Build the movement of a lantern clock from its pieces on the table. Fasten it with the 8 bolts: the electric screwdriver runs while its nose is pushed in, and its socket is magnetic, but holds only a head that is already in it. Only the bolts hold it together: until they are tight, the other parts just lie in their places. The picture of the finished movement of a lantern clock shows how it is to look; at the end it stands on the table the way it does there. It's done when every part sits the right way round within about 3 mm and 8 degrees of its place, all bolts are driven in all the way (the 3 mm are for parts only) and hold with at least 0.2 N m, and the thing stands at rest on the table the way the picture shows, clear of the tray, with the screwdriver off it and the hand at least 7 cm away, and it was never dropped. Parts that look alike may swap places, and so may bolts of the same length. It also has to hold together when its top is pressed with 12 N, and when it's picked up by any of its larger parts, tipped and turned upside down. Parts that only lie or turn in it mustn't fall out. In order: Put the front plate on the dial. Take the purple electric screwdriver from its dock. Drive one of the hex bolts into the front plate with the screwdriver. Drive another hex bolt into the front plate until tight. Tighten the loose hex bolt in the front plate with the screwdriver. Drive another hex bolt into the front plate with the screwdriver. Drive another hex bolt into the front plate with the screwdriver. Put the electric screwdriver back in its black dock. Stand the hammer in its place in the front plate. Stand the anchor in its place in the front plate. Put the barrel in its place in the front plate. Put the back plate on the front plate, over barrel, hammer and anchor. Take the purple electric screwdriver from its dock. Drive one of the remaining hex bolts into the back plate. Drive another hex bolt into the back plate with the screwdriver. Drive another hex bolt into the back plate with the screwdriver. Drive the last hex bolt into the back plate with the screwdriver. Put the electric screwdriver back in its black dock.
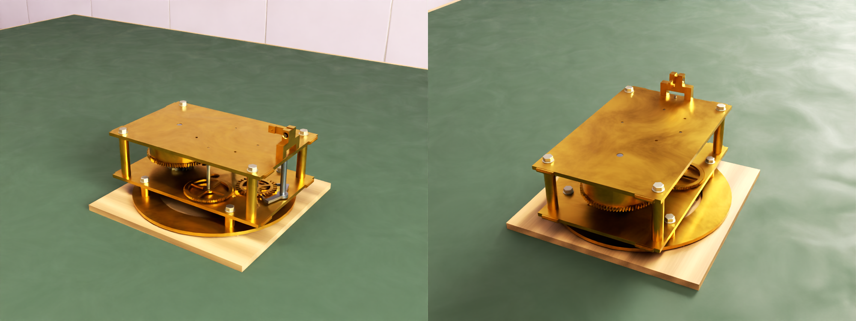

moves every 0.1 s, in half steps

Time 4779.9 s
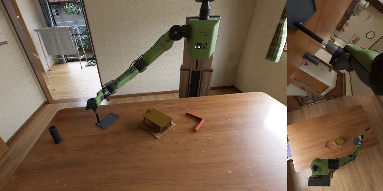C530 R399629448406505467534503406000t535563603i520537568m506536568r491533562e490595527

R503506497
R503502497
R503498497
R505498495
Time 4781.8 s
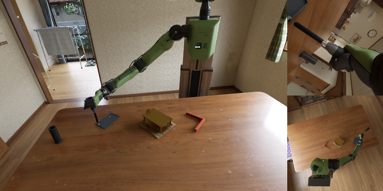C530 R399624444405505470531504405000t535563603i520537568m506536568r491533562e490595526

hold
hold
Rr500511491
hold
hold
hold
hold
hold
hold
hold
hold
Rr499511491
Rm499511492
hold
Ri502509488
hold
hold
hold
Ri501509488m500511491
hold
hold
hold
hold
hold
hold
hold
hold
Rr498510491
hold
hold
hold
Rm500511491
hold
Rr500511491
Ri501509488
hold
hold
hold
hold
hold
hold
hold
hold
hold
hold
Rr499510490
hold
hold
hold
hold
hold
Rm501512492r499511491
hold
hold
hold
Rm500511492
hold
Rm499511491
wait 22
Rm500512492
hold
hold
Rr499511491
hold
hold
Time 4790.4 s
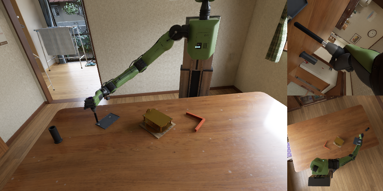C530 R399624444405505470531504405000t535563603i520537568m506536568r491533562e490595526

hold
hold
Rm500511491
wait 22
Rm499511491
Ri500509488
hold
hold
Ri501509488
hold
hold
hold
Rm500511492
hold
hold
hold
hold
Ri502509488m501511491
hold
hold
hold
hold
hold
hold
Ri501509488m499511491
hold
hold
hold
hold
hold
hold
hold
hold
hold
hold
hold
hold
hold
hold
hold
hold
Rm500512492
hold
hold
hold
hold
Rm500511491
hold
hold
hold
hold
hold
hold
hold
hold
hold
Ri500509488
Rr499510490
hold
Ri501509488
hold
hold
hold
hold
hold
Rr499511491
hold
hold
hold
hold
Ri502509488
hold
hold
hold
hold
Ri501509488
hold
hold
hold
hold
hold
Rr500511491
hold
hold
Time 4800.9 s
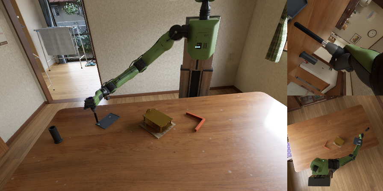C530 R399624444405505470531504405000t535563603i520537568m506536568r491533562e490595526

hold
Rr499511491
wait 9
Rr498511491
hold
hold
hold
hold
Rr499511491
hold
hold
hold
hold
hold
hold
hold
Ri500509488r500511491
hold
hold
Ri501509488
hold
hold
hold
Rr499511491
hold
Rm499512492
hold
hold
hold
hold
hold
Ri502509488
Rm500511491
hold
hold
hold
hold
Ri501509488
Rm500511491
hold
hold
hold
hold
hold
Rr498510490
hold
hold
hold
Rr499511491
hold
hold
hold
hold
Rr500511491
hold
hold
hold
hold
hold
Rm500512492
hold
Rr499511491
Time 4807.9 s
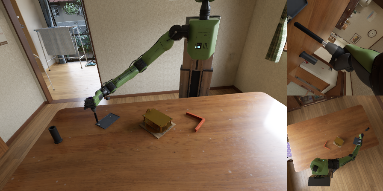C530 R399624444405505470531504405000t535563603i520537568m506536568r491533562e490595526

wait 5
Rm500511491
hold
hold
R504496499
R505496497502500501500
R511494493506498507500
R518490489509494512500
